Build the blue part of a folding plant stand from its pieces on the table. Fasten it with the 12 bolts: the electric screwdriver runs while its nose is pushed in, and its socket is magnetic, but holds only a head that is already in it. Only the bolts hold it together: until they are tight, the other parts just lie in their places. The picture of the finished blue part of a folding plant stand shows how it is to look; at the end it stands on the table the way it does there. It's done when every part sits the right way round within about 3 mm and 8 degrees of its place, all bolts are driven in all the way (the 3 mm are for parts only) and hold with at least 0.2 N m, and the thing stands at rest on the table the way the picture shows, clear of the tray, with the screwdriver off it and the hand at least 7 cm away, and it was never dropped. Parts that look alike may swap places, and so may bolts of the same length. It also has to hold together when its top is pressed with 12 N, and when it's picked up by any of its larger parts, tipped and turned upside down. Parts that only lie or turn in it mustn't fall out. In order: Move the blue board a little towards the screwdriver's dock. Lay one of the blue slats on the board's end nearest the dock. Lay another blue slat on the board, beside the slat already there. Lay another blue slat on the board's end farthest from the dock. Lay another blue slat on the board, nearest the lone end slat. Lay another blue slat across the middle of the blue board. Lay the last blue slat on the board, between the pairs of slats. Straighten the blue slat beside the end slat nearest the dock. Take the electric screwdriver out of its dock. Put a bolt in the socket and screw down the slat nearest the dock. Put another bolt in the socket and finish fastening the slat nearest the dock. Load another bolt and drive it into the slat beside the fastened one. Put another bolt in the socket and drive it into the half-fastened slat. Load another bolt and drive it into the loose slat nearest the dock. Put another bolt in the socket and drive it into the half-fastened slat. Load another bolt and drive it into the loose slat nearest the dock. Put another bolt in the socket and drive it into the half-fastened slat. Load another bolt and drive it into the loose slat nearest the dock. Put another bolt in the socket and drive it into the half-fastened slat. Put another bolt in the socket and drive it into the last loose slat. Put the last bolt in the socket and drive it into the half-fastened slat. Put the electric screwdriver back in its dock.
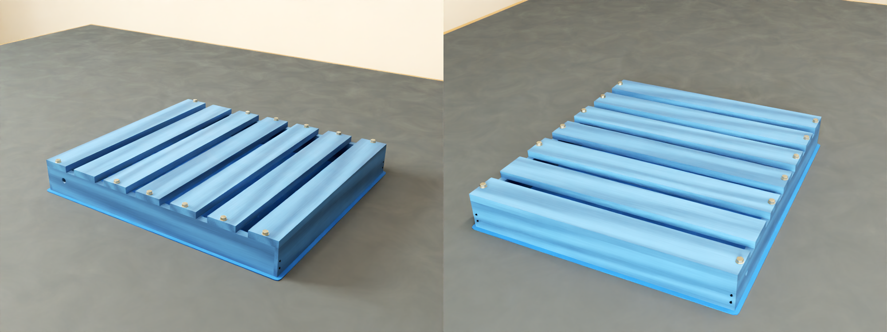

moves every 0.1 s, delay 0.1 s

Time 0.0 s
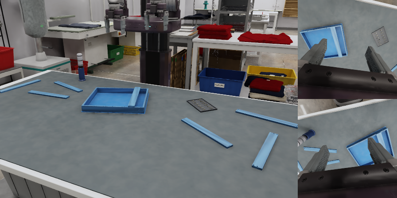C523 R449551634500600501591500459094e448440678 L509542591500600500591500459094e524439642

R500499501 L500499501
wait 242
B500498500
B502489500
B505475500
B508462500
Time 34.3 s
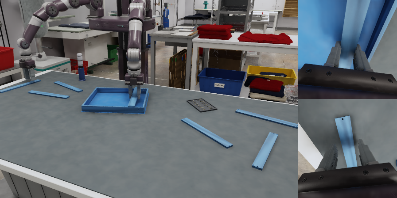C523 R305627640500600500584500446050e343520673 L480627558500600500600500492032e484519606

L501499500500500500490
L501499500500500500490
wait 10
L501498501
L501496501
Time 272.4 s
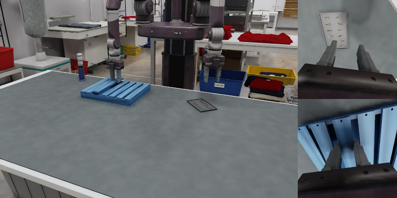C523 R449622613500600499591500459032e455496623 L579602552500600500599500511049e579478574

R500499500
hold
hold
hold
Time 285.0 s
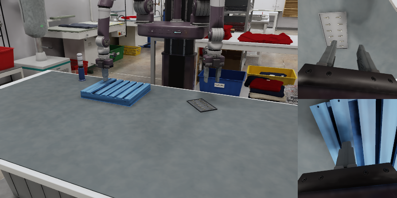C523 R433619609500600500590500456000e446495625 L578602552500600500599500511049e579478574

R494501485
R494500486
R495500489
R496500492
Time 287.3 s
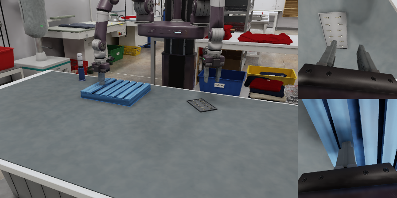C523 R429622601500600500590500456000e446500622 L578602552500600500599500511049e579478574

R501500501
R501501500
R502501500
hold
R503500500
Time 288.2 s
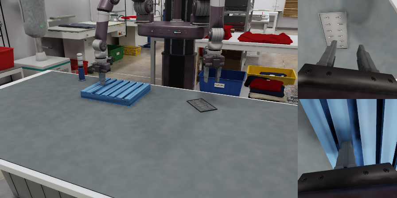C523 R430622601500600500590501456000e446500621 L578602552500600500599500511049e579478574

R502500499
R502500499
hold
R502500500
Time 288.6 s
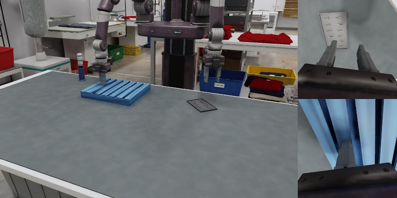C523 R431622601500600500590501456000e447500621 L578602552500600500599500511049e579478574

hold
hold
R501501500
hold
hold
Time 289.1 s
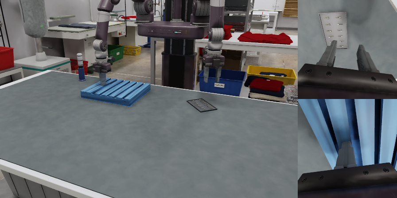C523 R431622601499600500590501456000e447500621 L578602552500600500599500511049e579478574

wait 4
R501500500
R501499500
R502497501
R502495502499500500540
R502495505499500500540
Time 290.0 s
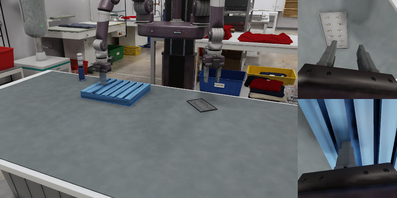C523 R432622601500600500590500456008e447499621 L578602551500600500599500511049e579478574

R502495509500500500540
R503496512500500500511
R505497515
R506497516
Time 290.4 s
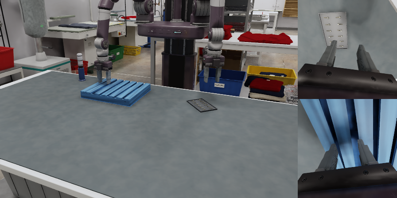C523 R433620605500600500590500456049e447496623 L578602552500600500599500511049e579478574

R506497516
R505497516
R505497517
R505497516
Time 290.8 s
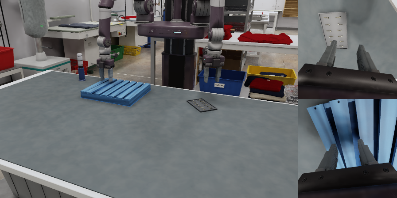C523 R435619612500600500590500456049e446494626 L578602552500600500599500511049e579478574

R505497515
R504498511
R503499508
hold
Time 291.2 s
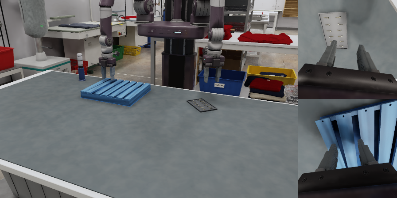C523 R437618617500600500590500456049e446492628 L578602552500600500599500511049e579478574

hold
R500499501
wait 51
R501499502
R502497503
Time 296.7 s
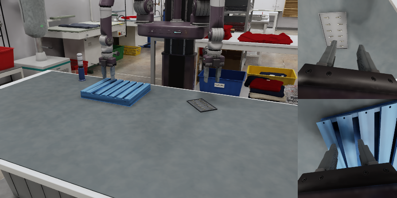C523 R437618617500600500590500456049e446492628 L578602552500600500599500511049e579478574

R504496505
R506495508e496494495
R507495510500501500500
R506498510500501501500e496497496
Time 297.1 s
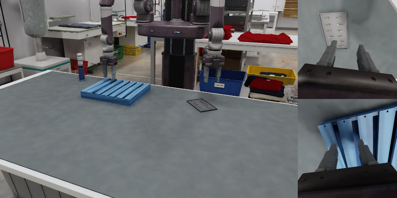C523 R439616620499600500590500456049e445490627 L578601552500600500599500511049e579478573

R506501510 Le500502504
R505502507
R504504505
R501503502
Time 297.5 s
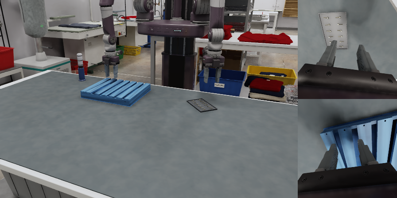C523 R441617623499600500590501455049e445490627 L578602552500600500599500511049e579478574

R501503501
R500501500
hold
hold
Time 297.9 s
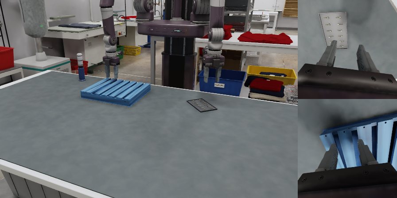C523 R441618623499600500590501455049e445491627 L578602552500600500599500511049e579478574

hold
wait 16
R500500501500500500485
R500503501500500499500
R500504501
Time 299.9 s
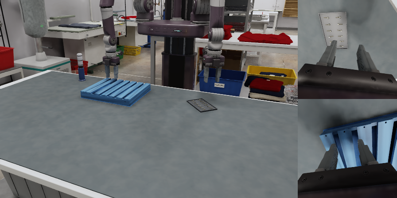C523 R441619623499600500590501456035e445492627 L578602552500600500599500511049e579478574

R500504502499501499500
R500503501
R500504501
R500505501
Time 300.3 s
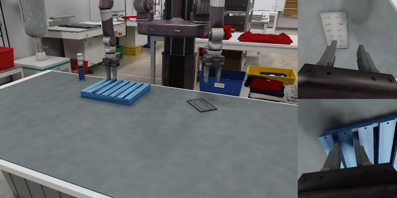C523 R441621624500600499589499455034e443494627 L578602552500600500599500511049e579478574

R501504500
R501502500
hold
R500500501
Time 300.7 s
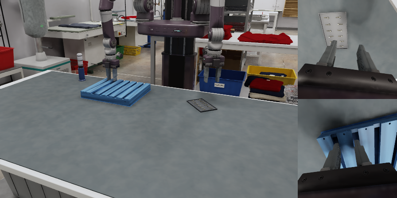C523 R441623623500600499589500455034e443496627 L578602552500600500599500511049e579478574

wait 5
R501500501
R501501501
R500502501
R500503501
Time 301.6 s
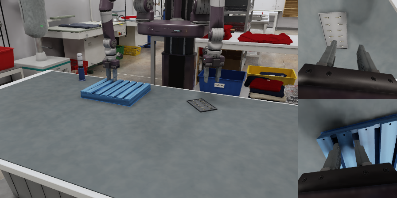C523 R441623623500600499589500455034e443497627 L578602552500600500599500511049e579478574

R500502500
R500501500
hold
hold
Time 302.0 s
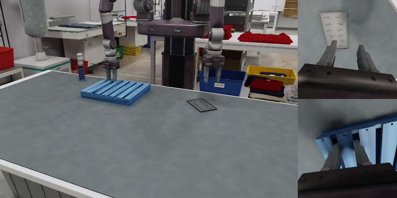C523 R441625623500600499589500455034e443497626 L578602552500600500599500511049e579478574

R501499501500500500487
hold
hold
hold
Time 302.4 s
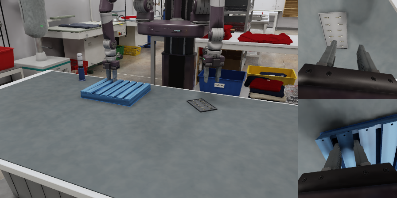C523 R441624623500600499589500455032e443497626 L578602552500600500599500511049e579478574

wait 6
R500500501
hold
hold
hold
R501499501
R501497501
R500495501
R500494500
